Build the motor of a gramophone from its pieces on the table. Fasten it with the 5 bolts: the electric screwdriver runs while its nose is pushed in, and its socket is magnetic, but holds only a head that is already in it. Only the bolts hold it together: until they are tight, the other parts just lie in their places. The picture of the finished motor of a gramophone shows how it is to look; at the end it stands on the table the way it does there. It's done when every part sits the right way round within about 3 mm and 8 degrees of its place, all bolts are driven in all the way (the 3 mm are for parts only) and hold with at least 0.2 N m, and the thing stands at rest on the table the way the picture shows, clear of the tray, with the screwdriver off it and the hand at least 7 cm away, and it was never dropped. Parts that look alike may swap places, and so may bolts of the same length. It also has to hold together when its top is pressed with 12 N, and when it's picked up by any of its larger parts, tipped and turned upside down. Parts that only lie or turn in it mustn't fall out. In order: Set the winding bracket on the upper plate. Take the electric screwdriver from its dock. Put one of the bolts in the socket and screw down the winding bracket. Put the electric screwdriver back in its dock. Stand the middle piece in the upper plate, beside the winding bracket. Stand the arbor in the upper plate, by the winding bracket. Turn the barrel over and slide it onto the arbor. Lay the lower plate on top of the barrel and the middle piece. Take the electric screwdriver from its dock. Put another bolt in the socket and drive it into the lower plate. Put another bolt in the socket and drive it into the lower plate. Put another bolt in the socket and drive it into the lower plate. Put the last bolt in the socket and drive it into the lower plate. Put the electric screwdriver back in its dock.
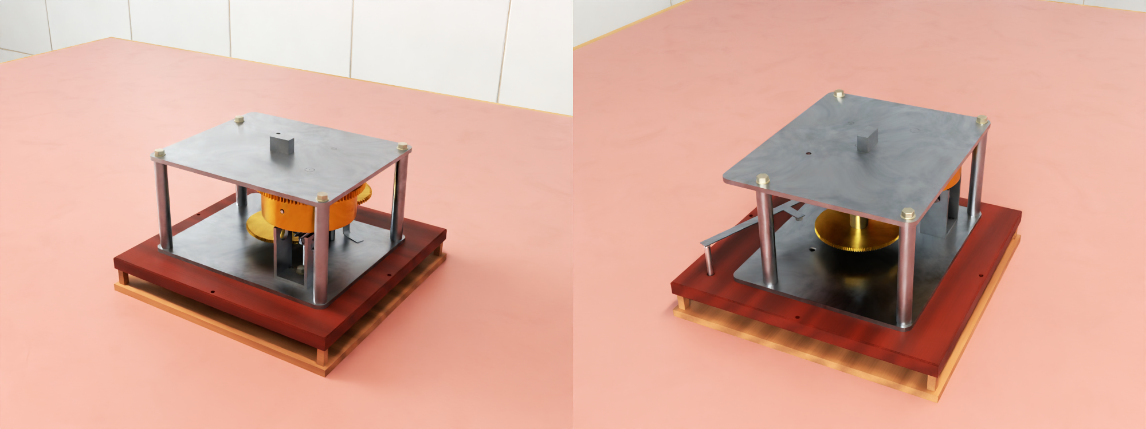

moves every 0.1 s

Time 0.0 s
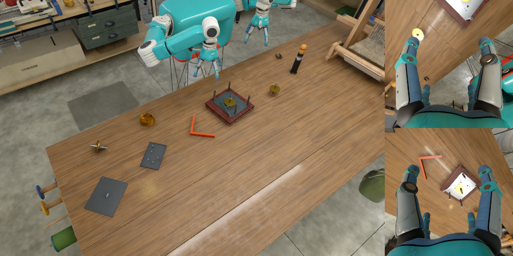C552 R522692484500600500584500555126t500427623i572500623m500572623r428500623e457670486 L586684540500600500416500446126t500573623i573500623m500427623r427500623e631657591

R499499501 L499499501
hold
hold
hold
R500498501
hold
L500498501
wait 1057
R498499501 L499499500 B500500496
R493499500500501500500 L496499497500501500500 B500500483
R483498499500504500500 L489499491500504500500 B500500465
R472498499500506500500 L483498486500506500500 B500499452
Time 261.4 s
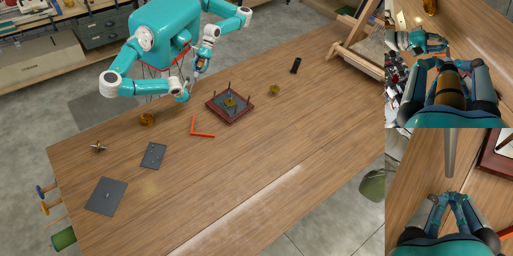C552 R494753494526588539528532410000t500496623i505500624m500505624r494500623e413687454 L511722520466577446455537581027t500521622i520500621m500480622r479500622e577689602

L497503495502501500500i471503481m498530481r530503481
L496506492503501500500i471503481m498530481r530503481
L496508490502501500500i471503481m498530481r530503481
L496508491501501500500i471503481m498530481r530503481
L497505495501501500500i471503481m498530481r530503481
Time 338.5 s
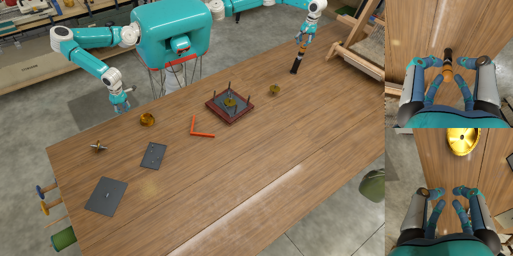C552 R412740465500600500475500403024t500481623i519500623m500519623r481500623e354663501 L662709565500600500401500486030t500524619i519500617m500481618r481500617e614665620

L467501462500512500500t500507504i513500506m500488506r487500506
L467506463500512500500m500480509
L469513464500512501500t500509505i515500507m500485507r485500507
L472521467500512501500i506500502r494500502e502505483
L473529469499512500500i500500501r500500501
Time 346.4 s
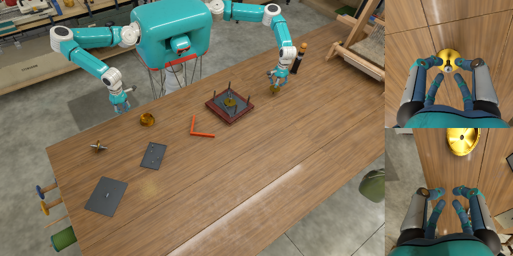C552 R412740465500600500475500403024t500481623i519500623m500519623r481500623e354663501 L628751526500600500407500537034t500524623i524500623m500476623r476500623e616683596

hold
hold
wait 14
L500498500
L500499499
L500499498t500494500i495500500m500504500r505500500
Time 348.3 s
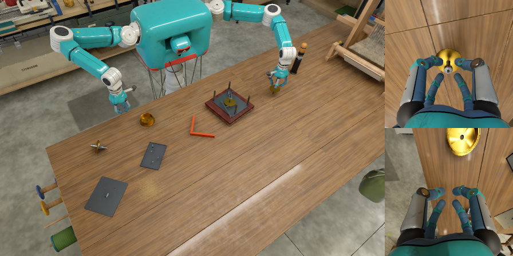C552 R412740465500600500475500403024t500481623i519500623m500519623r481500623e354663501 L628752526500600500407500537034t500524623i524500623m500476623r476500623e616683596

hold
Lt500494500i494500500m500505500
Lt500494500i494500500m500505500r505500500
Lt500494500i494500500m500505500r505500500
Lt500494500i494500500m500505500r505500500
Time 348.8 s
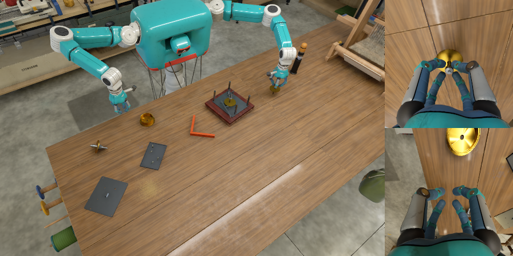C552 R412740465500600500475500403024t500481623i519500623m500519623r481500623e354663501 L628752526500600500407500537018t500514624i516500624m500482623r483500623e616683596

Lt500494500i494500500m500505500r505500500
Li494500500m500503500r505500500
Lt500500499i498500499m500500499r503500500
Lt500491495i488500493m500513494r511500494
Lt500484490i478500485m500523486r521500486
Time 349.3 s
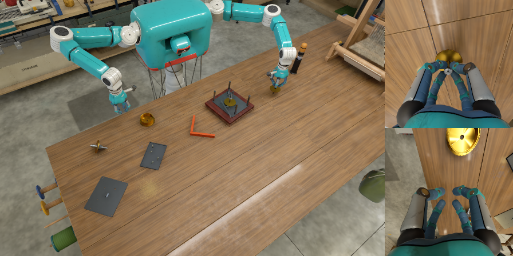C552 R412740465500600500475500403024t500481623i519500623m500519623r481500623e354663501 L628752526500600500407500537015t500512624i513500624m500484624r486500624e616683596

Lt500479486i471500479m500530480r528500480
hold
Lt500481488r526500482
Lt500482488
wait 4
Lr526499482
Li472499480r526499482
Li472499480r526499482
Li472499480r526499482
Li472499480r526499482
Li472499480r526499482
Li473499480r526499482
Li473499480r526499482
Li472499480r526499482
Li473499480r526499481
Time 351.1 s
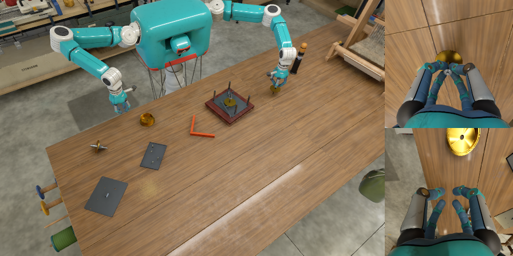C552 R412740465500600500475500403024t500481623i519500623m500519623r481500623e354663501 L628752526500600500407500537010t500509622i511500623m500485623r488500622e616683596

Li473499480r526499481
Li473499480r526499481
Li473498480r526498482
Li473498480r525498482
Li473498480r525498482
Lt500482489i473498480r525498482
Li473498480r526498482
Li473498480r526498482
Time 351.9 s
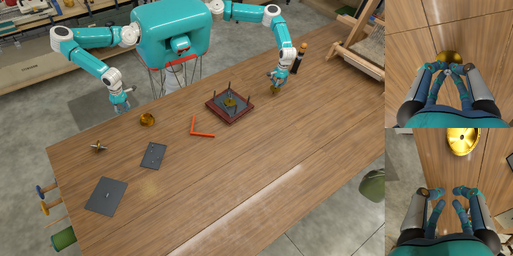C552 R412740465500600500475500403024t500481623i519500623m500519623r481500623e354663501 L628752526500600500407500537010t500509623i511500623m500485623r488500622e616683596

Li473498480r525498482
Li473498480r525498482
Li473498480r525498482
Li473498480r525498482
Li473498480r525498482
Li473498480r525498482
Li473498480r525498482
Li473497480r525497482
Li473497480r525497482
Li473497480m501529479r525497482
Li473497480r525497482
Li473497480r525497482
Li473497480m501529480r525497482
Li473497480m501529480r525497482
Li473497480m501529480r525497482
Li473497480m501529480r525497482
Li473497480m501529480r525497482
Li473497480m501529480r525497482
Li473497480m501529480r525497482
Li473497480r525497482
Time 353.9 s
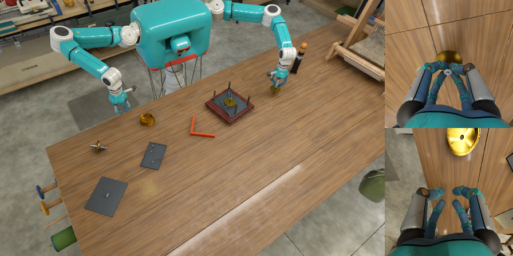C552 R412740465500600500475500403024t500481623i519500623m500519623r481500623e354663501 L628752526500600500407500537010t500509623i511500623m500485623r488500622e616683596

L499496501i473497480r525497482
L500489501i473497480r525497482
L500480500i473497480r525497482
L500469499i473497480r525497482
L500461499i473497480r525497482
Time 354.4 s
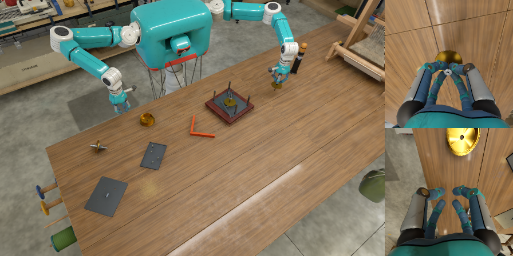C552 R412740465500600500475500403024t500481623i519500623m500519623r481500623e354663501 L628745525500600500407500537010t500509623i511500623m500485623r488500622e616680596

L500466499t500483489i473497481m501529480r525496483
L499477500i473497481m501529480r525496483
L499488500i473496480m501529479r525496482
L499494500i472496480m501529479r525496482
Li473496481m501529480r525496483
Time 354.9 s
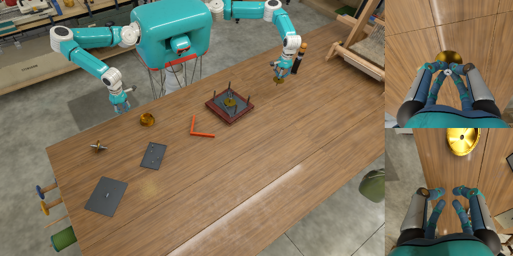C552 R412740465500600500475500403024t500481623i519500623m500519623r481500623e354663501 L628734525500600500407500537010t500509623i511500623m500485623r488500622e616676596

Li473496481m501529480r525496483
Li472496481m501529480r525496483
Li472496480m501529480r525496482
Li472496480m501529480r525496483
Li472496480m501529480r525496483
Li472496480m501529480r525496483
Li472496480m501529480r525496483
Li472496480m501529480r525496483
Li472496480m501529480r525496483
Li472496480m501529480r525496483
Li472496480m501529480r525496483
Li472496480m501529480r525496483
Li472496479m501529479r525496482
Li472496479m501529479r525496482
Li472496479m501529479r525496482
Li472496480m501529480r525496483
Li472496480m501529480r525496483
Li472496480m501529480r525496483
Li472496479m501529479r525496482
Li472496480m501529480r525496483
Li472496480m501529480r525496483
Li472496480m501529480r525496483
Li472496480m501529480r525496483
Li472496480m501529480r525496483
Li472496480m501529480r525496483
Li472496480m501529480r525496483
Li472496480m501529480r525496483
Li472496480m501529480r525496483
Li472496480m501529480r525496483
Li472496480m501529480r525495483
Lt500484490i472496480m501529480r525495483
Li472496480m501529480r525495483
Li472496480m501529480r525495483
Li472496480m501529480r525495483
Li472496480m501529480r525495483
Li472495479m501529479r525495483
Li472495479m501529479r525495483
Li472495479m501529479r525495483
Li472495479m501529479r525495483
Li472495479m501529479r525495483
Li472495479m501529479r525495483
Li472495479m501529479r525495483
Li472495479m501529479r525495483
Li472495479m501529479r525495483
Li472495479m501529479r525495483
Li472495479m501529479r525495483
Li472495479m502529479r525495483
Li472495479m502529479r525495483
Li472495479m502529479r525495483
Li472495479m502529479r525495483
Li472495479m502529479r525495483
Li472495479m502529479r525495483
Li472495479m502529479r525495483
Li472495479m502529479r525495483
Li472495479m502529479r525495483
Li472495479m502529479r525495483
Li472495479m502529479r525495483
Li472495479m502529479r525495483
Li472495479m502529479r525495483
Li472495479m502529479r524495483
Li472495479m502529479r524495483
Li472495479m502529479r524495483
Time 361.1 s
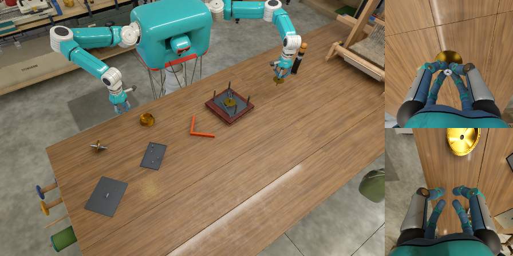C552 R412740465500600500475500403024t500481623i519500623m500519623r481500623e354663501 L628734525500600500407500537010t500510623i511500623m500485623r488500622e616676596

Li472495479m502529479r524495483
Li472495479m502529479r524495483
Li472495479m502529479r524495483
Li472495479m502529479r524495483
Li472495479m502529479r524494483
Li472495479m502529479r524494483
Li472495479m502529479r524494483
Li472495479m502529479r524494483
Li472495479m502529479r524494483
Li472495479m502529479r524494483
Lt501485490i472495479m502529479r524494483
Li472495479m502529479r524494483
Li472495479m502529479r524494483
Li472495479m502529479r524494483
Li472495479m502529479r524494483
Lt501485491i472495479m502529479r524494483
Lt501485491i472495479m502529479r524494483
Lt501485491i472494479m502529479r524494483
Lt501485491i472494479m502529479r524494483
Lt501485491i472494479m502529479r524494483
Lt501485491i472494479m502529479r524494483
Lt501485491i472494479m502529479r524494483
Lt501485491i472494479m502529479r524494483
Lt501485491i472494479m502529479r524494483
Lt501485491i472494479m502529479r524494483
Lt501485491i472494479m502529479r524494483
Lt501485491i472494479m502529479r524494483
Lt501485491i472494479m502529479r524494483
Lt501485491i472494479m502529479r524494483
Lt501485491i472494479m502529479r524494483
Lt501485491i472494479m502529479r524494483
Lt501485491i472494479m502529479r524494483
Lt501485491i472494479m502529479r524494483
Lt501485491i472494479m502529479r524494483
Lt501485491i472494479m502529479r524494483
Lt501485491i472494479m502529479r524494483
Lt501485491i472494479m502529479r524494483
Lt501485491i472494479m502529479r524494483
Lt501485491i472494479m502529479r524494483
Lt501485491i472494479m502529479r524494483
Lt501485491i472494479m502529479r524494483
Lt501485491i472494479m502529479r524494483
Lt501485491i472494479m502529479r524494483
Lt501485491i472494479m502529479r524494484
Lt501485491i472494479m502529479r524494484
Lt501485491i472494479m502529479r524494484
Lt501485491i472494479m502529479r524494483
Lt501485491i472494479m502529479r524494483
Lt501485491i472494479m502529479r524494484
Lt501485491i472494479m502529479r524494484
Li472494479m502529480r524494484
Li472494479m502529480r524494484
Li472494479m502529480r524494484
Lt501485491i472494478m502529479r524494483
Lt501485491i472494478m502529479r524494483
Lt501485491i472494479m502529479r524494483
Lt501485491i473494480m502529479r524494483
Lt501485491i473494480m502529479r524494483
L496494500499499500500t501485491i472494480m502529479r524494483
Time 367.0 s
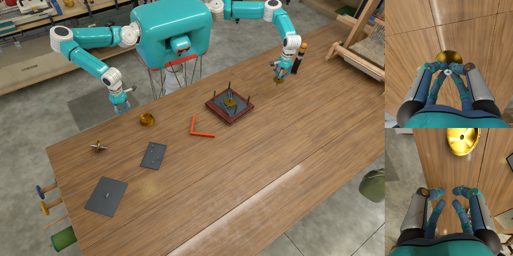C552 R412740465500600500475500403024t500481623i519500623m500519623r481500623e354663501 L628734525500600500407500537010t500510623i511500623m500486622r488500622e616676596

L491487498499497500500i472494480m502529479r524494483e499491500
L483476495500494499500i472494480m502529479r524494483
L476467493500491499500t501485492i472494480m502529480r524494484
L468465490499490499500t501485492i472494480m502529480r524493484
L462467488499489499500t501485491i472494479m502529479r524493483
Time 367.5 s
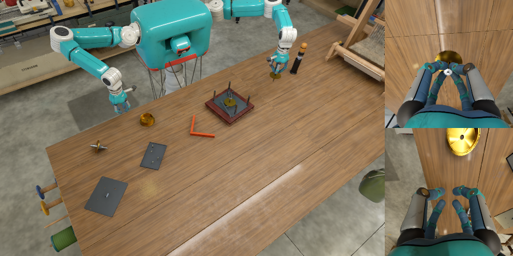C552 R412740465500600500475500403024t500481623i519500623m500519623r481500623e354663501 L617722522501600499403502525010t500510623i511500623m500486623r488500622e614670595

L456474486500488499500t501485491i472494479m502529479r524493484
L453484485499488499500t501485491i472494479m502529479r524493484
L451491485499488499500t501485491i472494479m502529479r524493484
L451494485499488499500t501485491i472494479m502529479r524493484
L450495485499489499500t501485491i472494479m502529479r524493484
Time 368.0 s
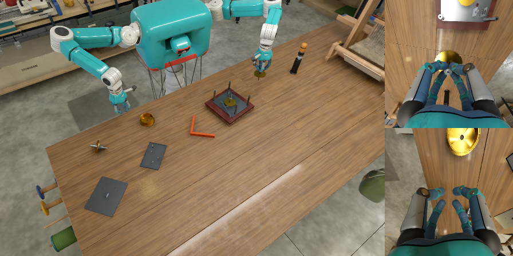C552 R412740465500600500475500403024t500481623i519500623m500519623r481500623e354663501 L592714514504600498400504502010t500510623i511500623m500486622r488500622e611666584

L450496484499489499500t501485491i472494479m502529479r524493484e487494471
L450498485499488499500t501485491i472494479m502529480r524493484
L449500485499489499500t501485491i472494479m502529480r524493484
L449501485498489500500t501485491i472494479m502529480r524493484
L451499485498488500500t501485491i472494479m502529480r524493484
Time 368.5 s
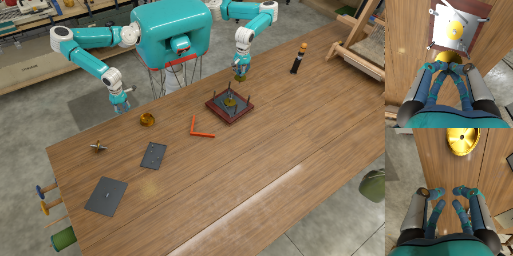C552 R412740465500600500475500403024t500481623i519500623m500519623r481500623e354663501 L564715505506600497402506481010t500510623i511500623m500486622r488500622e601664566

L455500487499489499500t501485491i472494479m502529480r524493484
L460504488499489499500t501485491i472494479m502529480r524493484
L473509491498491499500t501485491i472494479m502529480r524493484
L490514496498494500500t501485491i472494479m502529480r524493484
L499511500499497500500t501485491i472494479m502529480r524493484
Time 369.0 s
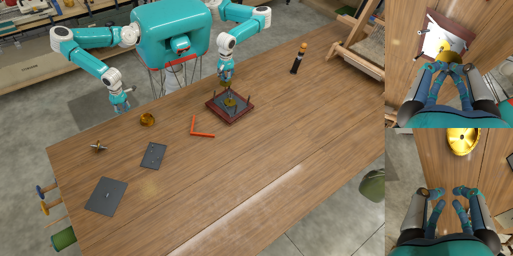C552 R412740465500600500475500403024t500481623i519500623m500519623r481500623e354663501 L546718499509600496407507464010t500510623i511500623m500486622r488500622e592665555

L501504501500499500500t501485491i472494479m502529480r524493484
Lt501485491i472494479m502529480r524493484
Lt501485491i472494479m502529480r524493484
Lt501485491i472494479m502529480r524493484
Lt501485491i472494479m502529480r524493484
Lt501485491i472494479m502529480r524493484
Lt501485491i472494479m502529480r524493484
Lt501485491i472494479m502529480r524493484
Lt501485491i472494479m502529480r524493484
Lt501485491i472494479m502529480r524493484
Lt501485491i472494479m502529480r524493484
Lt501485491i472493479m502529480r524493484
Lt501485491i472493479m502529480r524493484
Lt501485491i472493479m502529480r524493484
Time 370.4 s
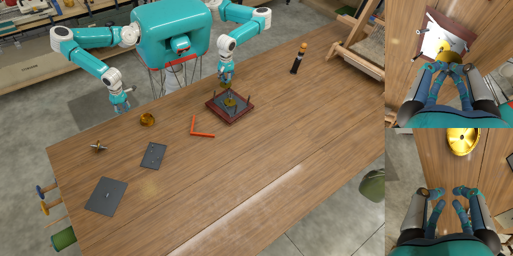C552 R412740465500600500475500403024t500481623i519500623m500519623r481500623e354663501 L547721499509600496407507463010t500510623i511500623m500486622r488500622e592666555

Lt501485491i472493479m502529480r524493484
Lt501485491i472493479m502529480r524493484
Lt501485491i472493479m502529480r524493484
Lt501485491i472493479m502529480r524493484
Lt501485491i472493479m502529480r524493484
Lt501485491i472493479m502529480r524493484
Lt501485491i472493479m502529480r524493484
Lt501485491i472493479m502529480r524493484
Lt501485491i472493479m502529480r524493484
Lt501485491i472493479m502529480r524493484
Lt501485491i472493479m502529480r524493484
Lt501485491i472493479m502529480r524493484
Lt501485491i472493479m502529480r524493484
Lt501485491i472493479m502529480r524493484
Lt501485491i472493479m502529480r524493484
Lt501485490i472493479m502529480r523493484
Lt501485490i472493479m502529480r523493484
Lt501485491i472493479m502529480r523493484
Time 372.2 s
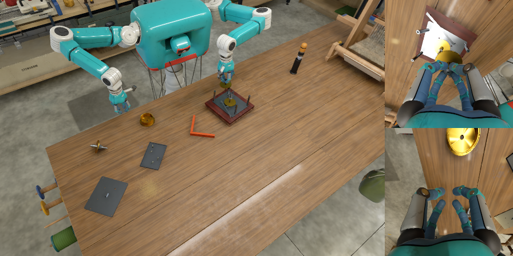C552 R412740465500600500475500403024t500481623i519500623m500519623r481500623e354663501 L547721499509600496407507463010t500509623i511500623m500486622r488500622e592666555

Lt501485491i472493479m502529480r524493484
Lt501485491i472493479m502529480r523493484
Lt501485491i472493479m502529480r523493484
Lt501485491i472493479m502529480r523493484
Lt501485491i472493479m502529480r523493484
Lt501485491i472493479m502529480r523493484
Lt501485491i472493479m502529480r523493484
Lt501485491i472493479m502529480r523493484
Lt501485491i472493479m502529480r523493484
Lt501485491i472493479m502529480r523493484
Lt501485491i472493479m502529480r523493484
Lt501485491i472493479m502529480r523493484
Lt501485491i472493479m502529480r523493484
Lt501485491i472493479m502529480r523492485
Lt501485491i472493479m502529480r523492485
Lt501485491i472493479m502529480r523492485
Lt501485491i472493479m502529480r523492484
Lt501485491i472493479m502529480r523492484
Lt501485491i472493479m502529480r523492485
Lt501485491i472493479m502529480r523492485
Lt501485491i472493479m502529480r523492485
Lt501485491i472493479m502529480r523492484
Lt501485491i472493479m502529480r523492484
Lt501485491i472493479m502529480r523492485
Lt501485491i472493479m502529480r523492485
Lt501485491i472493479m502529480r523492485
Lt501485491i472493479m502529480r523492485
Lt501485491i472493479m502529480r523492485
Lt501485491i472493479m502529480r523492485
Lt501485491i472493479m502529480r523492485
Lt501485491i472493479m502529480r523492485
Lt501485491i472493479m502529480r523492485
Lt501485491i472493479m502529480r523492485
Lt501485491i472493479m502529480r523492485
Lt501485491i472493479m502529480r523492485
Lt501485491i472493479m502529480r523492485
Lt501485491i472493479m502529480r523492485
Lt501485491i472493479m502529480r523492485
Lt501485491i472493479m502529480r523492485
Lt501485491i472493479m502529480r523492485
Lt501485491i472493479m502529480r523492485
Lt501485491i472493479m502529480r523492485
Lt501485491i472493479m502529480r523492485
Lt501485491i472493479m502529480r523492485
Lt501486491i472493479m502529480r523492485
Lt501486491i472493479m502529480r523492485
Lt501485491i472492479m502529480r523492485
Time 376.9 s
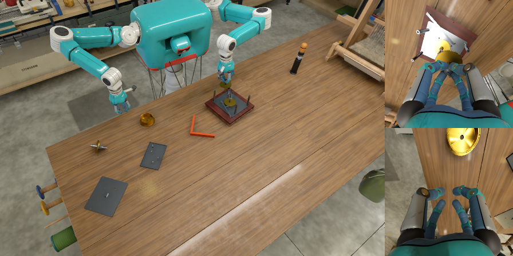C552 R412740465500600500475500403024t500481623i519500623m500519623r481500623e354663501 L547721499509600496407507463010t500510623i511500623m500486622r488500622e592666555

Lt501485491i472492479m502529480r523492485
Lt501486491i472492479m502529480r523492485
Lt501486491i472492479m502529480r523492485
Lt501486491i472492479m502529480r523492485
Lt501486492i472492479m502529480r523492485
Lt501486492i472492479m502529480r523492485
Lt501486492i472492479m502529480r523492485
Lt501485491i472492479m502529480r523492485
Lt501485491i472492479m502529480r523492485
Lt501485491i472492479m502529480r523492485
Lt501486491i472492479m502529480r523492485
Lt501486491i472492479m502529480r523492485
Lt501486491i472492479m502529480r523492485
L500500500t501486492i472492479m502529480r523492485
L500506500t501486492i472492479m502529480r523492485
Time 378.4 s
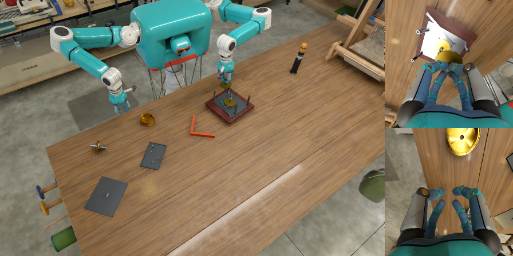C552 R412740465500600500475500403024t500481623i519500623m500519623r481500623e354663501 L547721499509600496407507463010t500510623i511500623m500486622r488500622e592666554

L499514501t501486492i472492479m502529480r523492485
L498521501t501486492i472492480m502529480r523492485e500508498
L499525500t501486492i472492480m502529480r523492485
L501525500t501486491i472492479m502529480r523492485
L502523500t501486491i472492479m502529480r523492485
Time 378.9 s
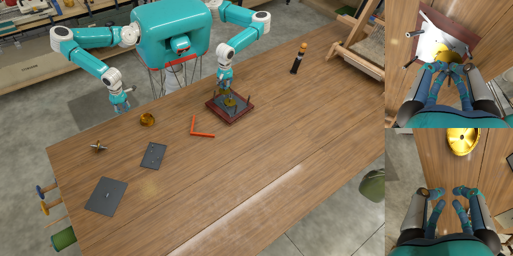C552 R412740465500600500475500403024t500481623i519500623m500519623r481500623e354663501 L547734499509600497407507463010t500510623i511500623m500486622r488500622e592672553

L501521501t501486491i472492479m502529480r523492485
L500518502t501486492i472492479m502529480r523492485
L499512501t501486492i472492479m502529480r523492485
L500508501t501486492i473492481m502529480r523492485
Lt501486492i473492481m502529480r523492485
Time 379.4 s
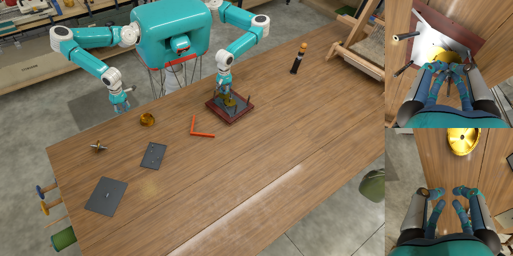C552 R412740465500600500475500403024t500481623i519500623m500519623r481500623e354663501 L547741499509600495407506463010t500509623i511500622m500486622r488500622e592676553

L502508502t501486492i473492481m502529480r523492485
Lt500481488m500528482r526500483
hold
hold
hold
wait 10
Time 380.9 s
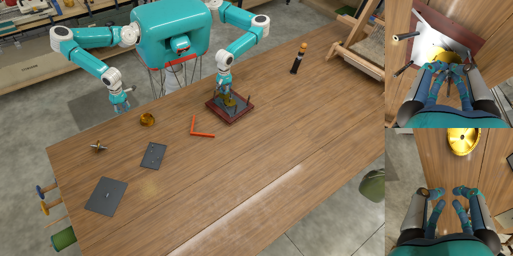C552 R412740465500600500475500403024t500481623i519500623m500519623r481500623e354663501 L547741499509600495407506463010t500509622i511500622m500485623r488500622e592676553

hold
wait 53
L501511502
L499513502
L500515502t500482488
L502516502
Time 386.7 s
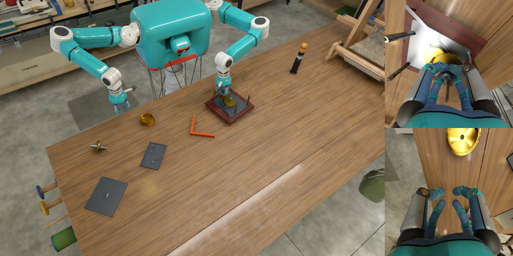C552 R412740465500600500475500403024t500481623i519500623m500519623r481500623e354663501 L546745500509600496407507463006t500506621i508500621m500486622r493500620e592678552

L500503500i477500484m500527481r519500486
Li478500484
Lt500485490
hold
hold
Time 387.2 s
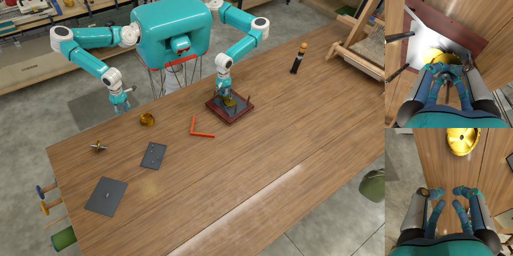C552 R413740465500600500475500403024t500481623i519500623m500519623r481500623e354663501 L546746499509600496407507463006t500506621i507500621m500486622r493500620e592679552

Lm500528481
hold
hold
Li478500485
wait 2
Lr520499485
Lm500528480
Lr520499485
Lr520499485
Lr520499485
Li479499485r520499485
Li479499485r520499485
Li479499485r520499485
Li479499485r520499485
Li479499485r520499485
Li479499485r520499485
Lt500486490i479499485r520499484
Li479499485r520499484
Li479499485r520499484
Li479499485r520499485
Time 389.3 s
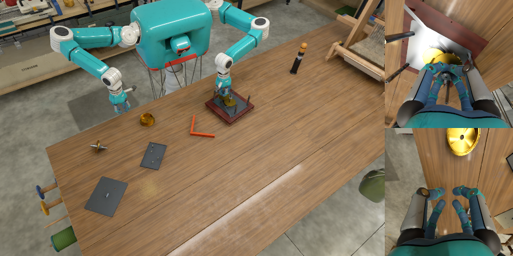C552 R412740465500600500475500403024t500481623i519500623m500519623r481500623e354663501 L546746499509600496407507463006t500506621i508500621m500486622r493500620e592679552

Li479499485r520499485
Li479499486r520499485
Lt500486491i479499486r520499485
Li479499486r520499485
Li479499485r520499484
Li479498485r520499484
Li479498485r520499484
Li479498485r520499484
Li479498485r520498484
Li479498485m500528479r520498484
Li479498485r520498484
Li479498485r520498484
Li479498485m500528480r520498484
Li479498486r520498484
Li479498486r521498484
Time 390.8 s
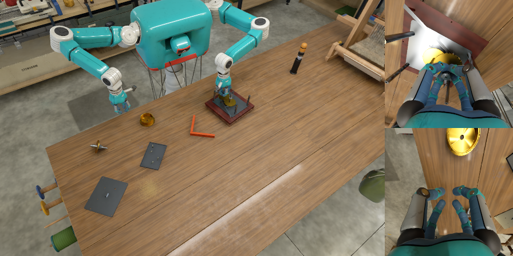C552 R412740465500600500475500403024t500481623i519500623m500519623r481500623e354663501 L546746499509600496407507463006t500506621i508500621m500487622r493500620e592679552

Li479498486r521498484
Li479498485r520498484
Li479498485r520498484
Li479498485m500528479r520498484
Li479498485r520498484
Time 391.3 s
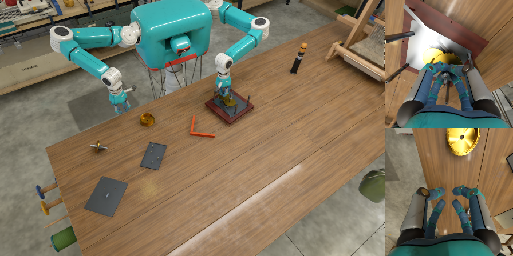C552 R412740465500600500475500403024t500481623i519500623m500519623r481500623e354663501 L546746499509600496407507463006t500506621i508500622m500487622r493500619e592679552

Li479498485r520498484
Li479498485r520498484
Li479498485r521498484
Li479498485r521498484
Li479498485r521498484
Li479498485r521498484
Li479498485r521498484
Li479498485r521498484
Lt500487491i479498485r521498484
Li479497485r521498484
Li479497485r521498483
Li479497485r521498483
Li479497485r521498483
Li479497485r521498483
Li479497485r521498483
Li479497485r521497483
Li479497485r521497483
Li479497485r521497483
Li479497485r521497483
Li479497486r521497484
Lt500487492i479497486r521497484
Li479497486r521497484
Li479497486m500529479r521497484
Li479497486r521497484
Li479497485r521497483
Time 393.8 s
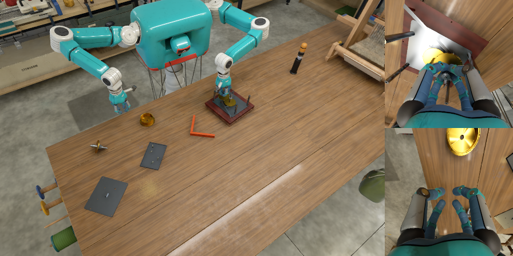C552 R412740465500600500475500403024t500481623i519500623m500519623r481500623e354663501 L546746499509600496407507463005t500506621i508500622m500487622r493500619e592679552

Li479497485r521497483
Li479497485r521497483
Li479497485r521497483
Li479497485r521497483
Li479497485r521497483
Li479497485r521497483
Li479497485r521497483
Li479497485r521497483
Li479497485r521497483
Li479497485r521497483
Li479496485r521497483
L500498501500499500500i479496485r521497483
L499499501499495498500i479496485r521497483
L498500501497490497500i479496485r521497483
L497500501497492498500i479496485r521497483
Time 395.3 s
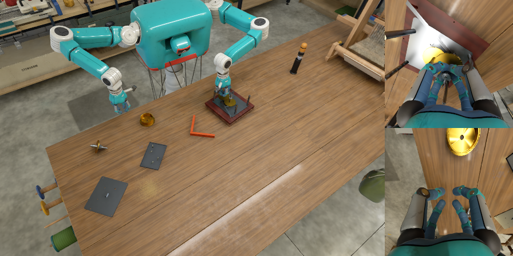C552 R412740465500600500475500403024t500481623i519500623m500519623r481500623e354663501 L546746499511599496410508457005t500506621i508500622m500487622r493500619e591679552

L499499500499497499500i479496485m500529478r521497483
L500499500i479496485r521497483
L499499501i479496485r521497483
L499500501i479496486m500529479r521497483
L500501501i479496486r521497483
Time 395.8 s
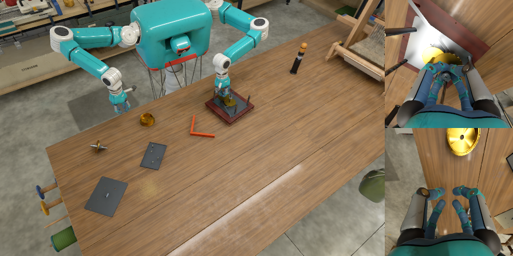C552 R412740465500600500475500403024t500481623i519500623m500519623r481500623e354663501 L546747499512599495412508453005t500506621i508500622m500487622r493500619e591679551

Li479496486r521497483
L500499501i479496486r521497483
Li479496486r521497483
Lt500488492i479496486r521497483
Li479496486r521497483
Li479496486r521497483
Li479496486r521497483
Li479496485r521497483
Li479496485r521497483
Li479496485r521497483
L502499499501500503500i479496486r521496483
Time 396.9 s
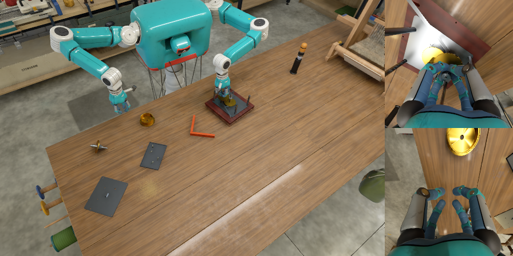C552 R412740465500600500475500403024t500481623i519500623m500519623r481500623e354663501 L546748499512599495412508453005t500506621i508500622m500487622r493500619e591679552

L503498499501500506500i479496486r521496483
L503498499i479496486r521496483
Li479496485r521496483
Li479496486r521496483
Li479496485r521496483
Li479496485r521496483
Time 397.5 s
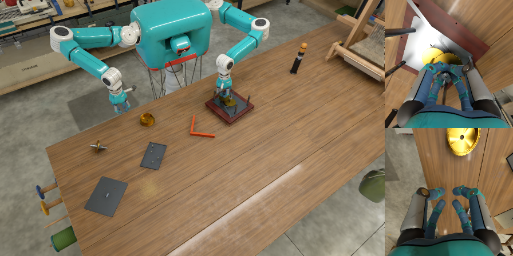C552 R412740465500600500475500403024t500481623i519500623m500519623r481500623e354663501 L547748499507600496412504453005t500506621i508500622m500487622r493500619e592680553

Li479496485r521496483
Li479496485r521496483
Li479496485r521496483
Li479496485r521496483
Li479496485r521496483
Li479496485r521496483
Li479496485r521496483
Li479496485r521496483
Li479496486r521496483
Li479496486r521496483
Li479496486r521496483
Li479496486r521496483
Li479496485r521496483
Li479496485r521496483
Lt500489493i479496486r521496483
Li479496486r521496483
Li479496486r521496483
Li479496485r521496483
Li479496485m501529478r521496483
Li479496485r521496483
Li479496485m501529478r521496483
Li479496485m501529478r521496483
Li479495485m501529478r521496483
Li479495485m501529478r521496483
Li479495485m501529478r521496483
Li479495485m501529478r521496483
Li479495485m501529478r521496483
Li479495485m501529478r521496483
Li479495485m501529478r521496483
Li479495485m501529478r521496483
Li479495485m501529478r521496483
Li479495485m501529478r521496483
Li479495485m501529478r521496483
Li479495485m501529478r521496483
Li479495485m501529478r521496483
Li479495485m501529478r521496483
Li479495485m501529478r521496483
Li479495485m501529478r521496483
Li479495485m501529478r521496483
Li479495485m501529478r521496483
Li479495485m501529478r521496483
Li479495485m501529478r521496483
Li479495485m501529478r521496483
Li479495485m501529478r521496483
Li479495485m501529478r521496483
Li479495485m501529478r521496483
Li479495485m501529478r521496483
Li479495485m501529478r521496483
Li479495485m501529478r521496483
Li479495485m501529478r521496483
Li479495485m501529478r521496483
Li479495485m501529478r521495483
Lt500490494i479495485m501529478r521495483
Li479495485m501529478r521495483
Li479495485m501529478r521495483
Li479495485m501529478r521495483
Li479495485m501529478r521495483
Li479495485m501529478r521495483
Li479495485m501529478r521495483
Li479495485m501529478r521495483
Li479495485m501529478r521495483
Lt500492495i482498489m501524483r518498487
Lt500497498i493498496m500510495r507498496
Lt500501500i501500500m500499500r499500500
L501498501t500502500i502500500m500498500r498500500
L502499501t500500499i500500499m500501500r500500499
